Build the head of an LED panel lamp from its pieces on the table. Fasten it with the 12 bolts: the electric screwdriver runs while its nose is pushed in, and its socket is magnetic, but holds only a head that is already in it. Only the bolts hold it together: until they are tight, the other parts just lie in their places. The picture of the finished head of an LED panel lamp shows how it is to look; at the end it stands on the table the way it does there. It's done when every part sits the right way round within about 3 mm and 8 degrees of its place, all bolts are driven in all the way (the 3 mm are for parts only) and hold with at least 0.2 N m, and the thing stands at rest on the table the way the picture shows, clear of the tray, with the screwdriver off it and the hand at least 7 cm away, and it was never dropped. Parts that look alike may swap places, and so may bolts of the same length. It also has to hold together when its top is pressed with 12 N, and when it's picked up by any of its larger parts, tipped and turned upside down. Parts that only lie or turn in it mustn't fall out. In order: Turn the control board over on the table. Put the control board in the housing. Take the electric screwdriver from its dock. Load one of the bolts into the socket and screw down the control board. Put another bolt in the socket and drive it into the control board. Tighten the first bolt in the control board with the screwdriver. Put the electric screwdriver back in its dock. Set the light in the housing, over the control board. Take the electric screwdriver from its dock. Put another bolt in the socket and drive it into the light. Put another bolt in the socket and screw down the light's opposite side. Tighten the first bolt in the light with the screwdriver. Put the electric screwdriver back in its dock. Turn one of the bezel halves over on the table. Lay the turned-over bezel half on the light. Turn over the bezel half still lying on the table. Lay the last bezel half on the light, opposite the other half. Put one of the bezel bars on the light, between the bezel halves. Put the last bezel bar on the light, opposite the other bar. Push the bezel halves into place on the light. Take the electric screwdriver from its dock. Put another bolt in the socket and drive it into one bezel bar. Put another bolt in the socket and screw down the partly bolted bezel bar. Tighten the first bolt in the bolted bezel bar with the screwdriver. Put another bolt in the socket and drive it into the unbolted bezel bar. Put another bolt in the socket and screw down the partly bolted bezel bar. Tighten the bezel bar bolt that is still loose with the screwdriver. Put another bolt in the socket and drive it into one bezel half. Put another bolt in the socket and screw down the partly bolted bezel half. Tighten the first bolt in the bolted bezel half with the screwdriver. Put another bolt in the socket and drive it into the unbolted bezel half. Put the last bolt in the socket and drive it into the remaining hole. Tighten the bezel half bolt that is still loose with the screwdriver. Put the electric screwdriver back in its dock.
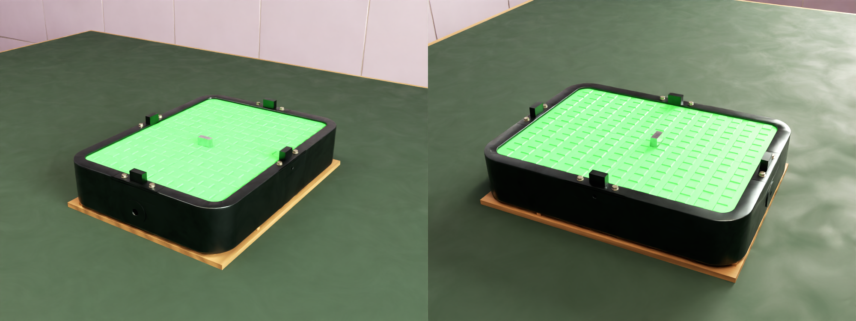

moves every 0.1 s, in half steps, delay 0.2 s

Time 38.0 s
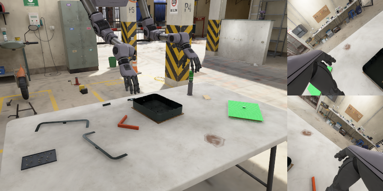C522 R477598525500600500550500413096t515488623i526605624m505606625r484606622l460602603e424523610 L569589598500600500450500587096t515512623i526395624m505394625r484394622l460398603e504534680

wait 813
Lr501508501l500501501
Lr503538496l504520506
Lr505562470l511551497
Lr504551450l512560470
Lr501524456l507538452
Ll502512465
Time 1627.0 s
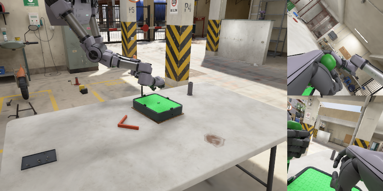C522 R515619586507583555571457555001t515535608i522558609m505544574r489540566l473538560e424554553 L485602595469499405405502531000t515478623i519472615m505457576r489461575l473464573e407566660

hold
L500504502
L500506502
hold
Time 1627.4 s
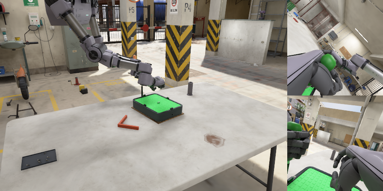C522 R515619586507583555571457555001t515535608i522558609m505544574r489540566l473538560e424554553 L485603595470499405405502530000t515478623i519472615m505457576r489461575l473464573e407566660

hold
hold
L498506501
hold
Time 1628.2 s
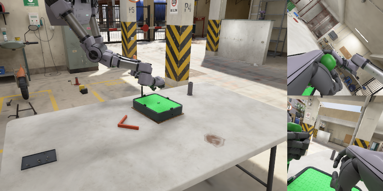C522 R515619586507583555571457555001t515535608i522558609m505544574r489540566l473538560e424554553 L485603595470499405405502530000t515478623i519472615m505457576r489461575l473464573e407566660

hold
hold
hold
hold
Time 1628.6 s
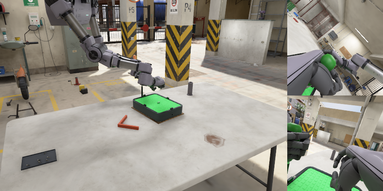C522 R515619586508583555571457555001t515535608i522558609m505544574r489540566l473538560e424554553 L485603595470499405405502530000t515478623i519472615m505457576r489461575l473464573e407566660

Li499515486
L498506501
Li499516486
hold
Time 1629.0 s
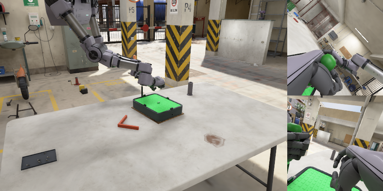C522 R515619586507583555571457555001t515535608i522558609m505544574r489540566l473538560e424554553 L485603595470499405405502530000t515478623i519472614m505457576r489461575l473464573e407566660

hold
Li499515487
Li499515486
L499506504
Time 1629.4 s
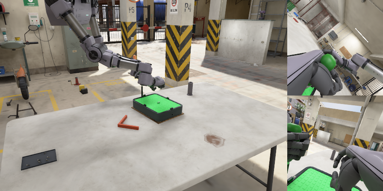C522 R515619586507583555571457555001t515535608i522558609m505544574r489540566l473538560e424554553 L485604595470499405405502530000t515478623i519471615m505457576r489461575l473464573e407566660

hold
Li499516486
hold
hold
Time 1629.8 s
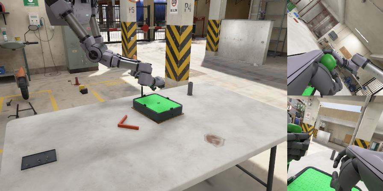C522 R515619586508583555571457555001t515535608i522558609m505544574r489540566l473538560e424554553 L485604595470499405405502530000t515478623i519472614m505457576r489461575l473464573e407566660

Li499515487
hold
hold
hold
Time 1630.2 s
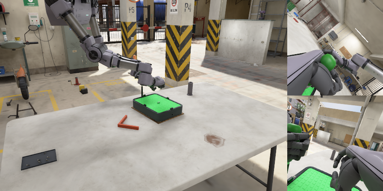C522 R515619586507583555571457555001t515535608i522558609m505544574r489540566l473538560e424554553 L485604595470499405405502530000t515478623i519471615m505457576r489461575l473464573e407566660

hold
hold
hold
hold
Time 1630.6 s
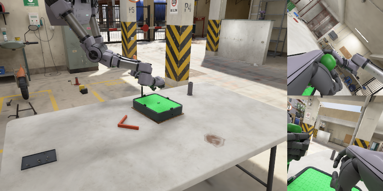C522 R515619586507583555571457555001t515535608i522558609m505544574r489540566l473538560e424554553 L485604595470499405405502530000t515478623i519471615m505457576r489461575l473464573e408566660

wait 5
R500492500 L498498501
R500480500e498486501 L498484501e504484501
R500470500e500470500 L500474502e508468502
R501472502e502466499 L501470502i499516486e508466502
R500486500 L502484500i499515486
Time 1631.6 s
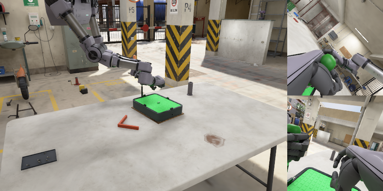C522 R514616586507583555571457555001t515535608i522558609m505544574r489540566l473538560e424551553 L485601595469499405405502531000t515478623i519471615m505457576r489461575l473464573e408563660

hold
hold
R502500500 Li499516486
hold
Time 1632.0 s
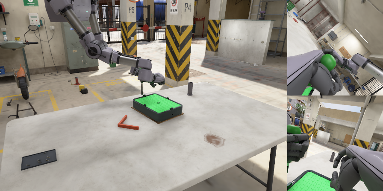C522 R514614586507583555571457555001t515535608i522558609m505544574r489540566l473538560e424549553 L485599595469498405405502531000t515478623i519472614m505457576r489461575l473464573e408561660

L500500500
Li499515487
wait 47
Lt505482497
hold
hold
hold
Lt504481496
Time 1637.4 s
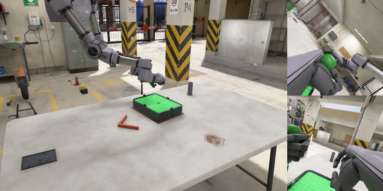C522 R515614586507583555571457555001t515535608i522558609m505544574r489540566l473538560e424549553 L485599595469498405405502531000t515478623i519471615m505457576r489461575l473464573e408561660

hold
hold
hold
hold
hold
hold
hold
hold
hold
hold
hold
hold
Li499515487
hold
hold
Lt504482496
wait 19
R497500497 L500494500
R493502494498498500500 L500488500500500498500
R479510485496494499500 L496480499499504496500
R466514477494490499500 L494472501495506495500
R449520465490486498500 L491466504490508491500
R436524458489482495500 L488460505489510487500
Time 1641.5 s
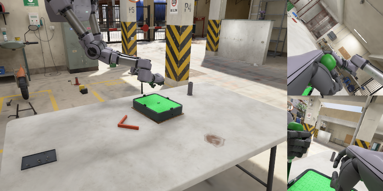C522 R512615584506584553569458558001t515535608i522558609m505544574r489540566l473538560e421551552 L484595595468498405405504532000t515478623i519471615m505457576r489461575l473464573e407561661

R425528451487478495500 L486458505487512485500
R422528448487478495500 L487458503485514484500
R420532448484476496500 L487456503483514484500
R419534452484476496500 L486456505485514484500
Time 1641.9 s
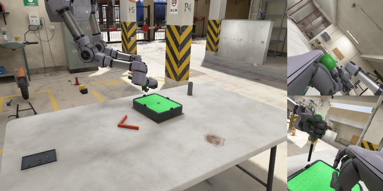C522 R497620574503589546559462571001t515535608i522558609m505544574r489540566l473538560e410556547 L481587596460492409409516538000t515478623i519471615m505457576r489461575l473464573e408561662

R417532451486478497500 L486458505485516484500
R415532451486478497500 L485458504485516484500
R420530450487478495500 L485458503485514486500
R420530450485476494500 L485456504485514486500
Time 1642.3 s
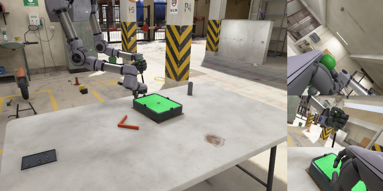C522 R479627563499593536545468583001t515535608i522558609m505544574r489540566l473538560e399559542 L478578597450487415416531545000t515478623i519471615m505457576r489461575l473464573e411560663

R420530450484476496500 L486456505483514484500
R422532448484478496500 L486456505483514484500
R418534447486478497500 L487456503483514484500i499516486
R414534448486478497500 L485456503485514484500
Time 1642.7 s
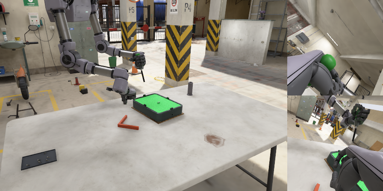C522 R462634552498597525529477593001t515535608i522558609m505544574r489540566l473538560e388560537 L474569598440483422425545548000t515478623i519471615m505457576r489461575l473464573e413560662

R418532447484478496500 L487456501485514484500
R421532446484478496500 L487454501485514484500
R421532444485476494500 L485454501485514484500
R422532448487478495500 L483458502485514484500
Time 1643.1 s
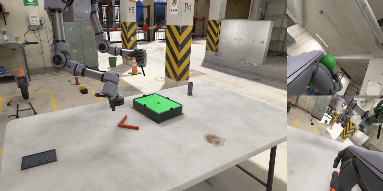C522 R444641541497599514513487598001t515535608i522558609m505544574r489540566l473538560e377560532 L471559599431482430435558549000t515478623i519471615m505457576r489461575l473464573e416559661

R428528456486480497500 L487462503485512486500
R438524460488482497500 L491464502487512487500
R458518471492488498500 L494474501490508489500
R472512481494492499500 L496482501494506492500
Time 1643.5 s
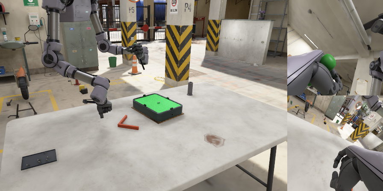C522 R428648530500600504497496600001t515535608i522558609m505544574r489540566l473538560e368558528 L467551600423482439446570547000t515478623i519471615m505457576r489461575l473464573e418558658

R487506493 L498490501
hold
hold
L500500500
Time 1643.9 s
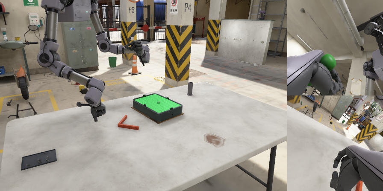C522 R423650527500600500492500600001t515535608i522558609m505544574r489540566l473538560e366557528 L466547600420483443451574546000t515478623i519471615m505457576r489461575l473464573e418558658

Li499515486
hold
Li499515486
Li499516486
hold
L500498500499500498500
Li499515486
L500498500500500498500
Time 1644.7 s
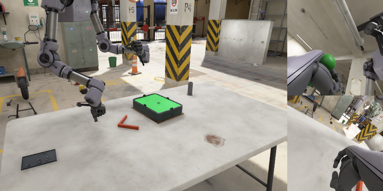C522 R423650527500600500492500600001t515535608i522558609m505544574r489540566l473538560e367558528 L466548600420482443451574546000t515478623i519472615m505457576r489461575l473464573e418558657

Li499515487
L500500500i499516486 B499498501
B495492502
Li499515486 B490484505
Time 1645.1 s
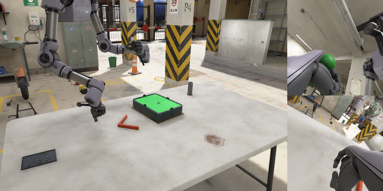C522 R423650527500600500492500600001t515535608i522558609m505544574r489540566l473538560e366558527 L466547600420483443451574546000t515478623i519472615m505457576r489461575l473464573e418558657

B485475507
Li499515487 B481467510
Li499516486 B477460512
B473454513
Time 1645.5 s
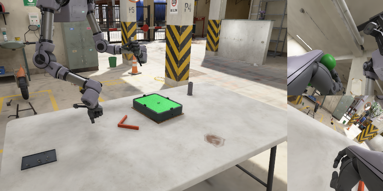C522 R418650519500600500490500600001t515535608i522558609m505544574r489540566l473538560e361558518 L459548593421483441450574545000t515478623i519472615m505457576r489461575l473464573e410558649

Li499515486 B470449514
B467444516
Li499515487 B466441518
Li499516486 B465439518
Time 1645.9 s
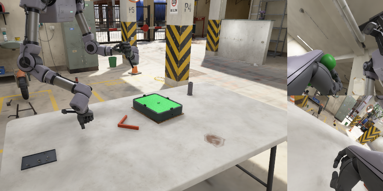C522 R406650501500600500486500599001t515535608i522558609m505544574r489540566l473538560e350558498 L445548577424483438448574543000t515478623i519472614m505457576r489461575l473464573e394558631

B465440518
Li499515486 B466442517
B467443517
Li499515487 B469447516
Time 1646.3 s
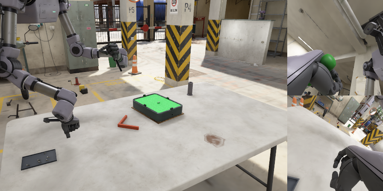C522 R394650479500600501481500598001t515535608i522558609m505544574r489540566l473538560e338558473 L429548557427483434446574540000t515478623i519472615m505457576r489461575l473464573e374558608

Li499516486 B472453514
R503500505 B475458512
Li499515486 B480465510
B484472508
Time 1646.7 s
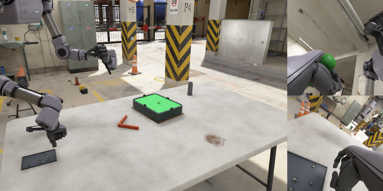C522 R385650460500600500477500597001t515535608i522558609m505544574r489540566l473538560e329558453 L416548540430483431444574538000t515478623i519472615m505457576r489461575l473464573e360558589

Li499515487 B489481506
Li499516486 B494490503
hold
Li499515486
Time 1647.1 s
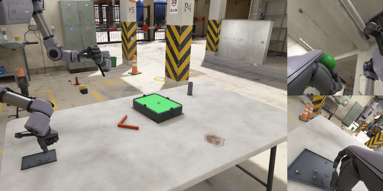C522 R381650452500600500475500597001t515535608i522558609m505544574r489540566l473538560e326557443 L411548533431482430444574537000t515478623i519472615m505457576r489461575l473464573e354558581

hold
Li499515487
Li499516486
hold
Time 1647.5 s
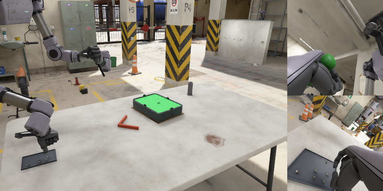C522 R381650453500600500475500597001t515535608i522558609m505544574r489540566l473538560e326557444 L411548533431483430444574537000t515478623i519472615m505457576r489461575l473464573e354558581

Li499515486
hold
Li499515487
Li499516486
hold
Li499515486
hold
Li499515487
Li499516486
hold
Li499515486
hold
Li499515487
Li499516486
hold
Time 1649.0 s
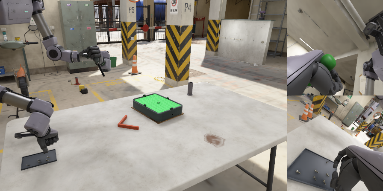C522 R381650452500600500475500597001t515535608i522558609m505544574r489540566l473538560e326557444 L411548533431483430444574537000t515478623i519472614m505457576r489461575l473464573e354558581

Li499515486
hold
Li499515487
Li499516486
hold
Li499515486
hold
Li499515487
Li499516486
hold
Li499515486
hold
Li499515487
Li499516486
hold
Li499515486
hold
Li499515487
Li499516486
hold
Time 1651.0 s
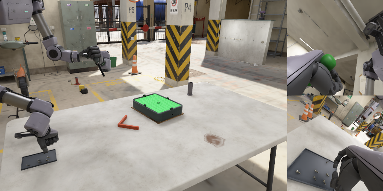C522 R381650452500600500475500597001t515535608i522558609m505544574r489540566l473538560e326557444 L411548533431483430444574537000t515478623i519472614m505457576r489461575l473464573e354558581

Li499515486
hold
Li499515487
Li499516486
hold
Li499515486
hold
Li499515487
Li499516486
hold
Li499515486
hold
Li499515487
Li499516486
hold
Li499515486
hold
Li499515487
Li499516486
hold
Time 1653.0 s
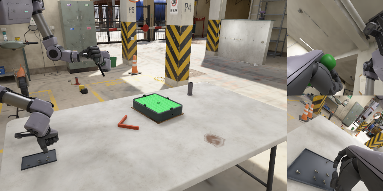C522 R381650452500600500475500597001t515535608i522558609m505544574r489540566l473538560e326557444 L411548533431483430444574537000t515478623i519472614m505457576r489461575l473464573e354558581

Li499515486
hold
Li499515487
Li499515486
R502508500 Li499516486
R504518501 Li499515486
R505532503 Li499515487
R505542505
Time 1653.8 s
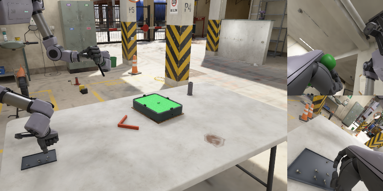C522 R382652453500600501475500597001t515535608i522558609m505544574r489540566l473538560e327558444 L411548533431483430444574537000t515478623i519472615m505457576r489461575l473464573e354558581

R503530505
hold
hold
hold
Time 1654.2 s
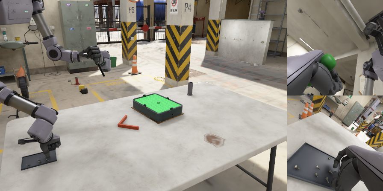C522 R382658453500600501475499597001t515535608i522558609m505544574r489540566l473538560e332559447 L411548533431483430444574537000t515478623i519472615m505457576r489461575l473464573e354558581

R500500500
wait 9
R502502500
R504506501
R506510501500498500500
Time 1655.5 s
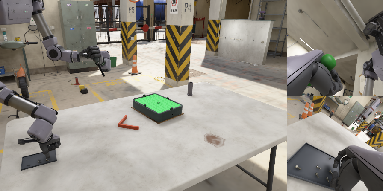C522 R382658453500600500475500597001t515535608i522558609m505544574r489540566l473538560e332559447 L411548533431483430444574537000t515478623i519472615m505457576r489461575l473464573e354558581

R508514502
R507514504
R503512503
R500508502
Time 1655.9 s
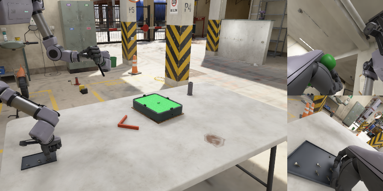C522 R384660454500600500474500597001t515535608i522558609m505544574r489540566l473538560e336559448 L411548533431483430444574537000t515478623i519472615m505457576r489461575l473464573e354558581

hold
hold
hold
hold
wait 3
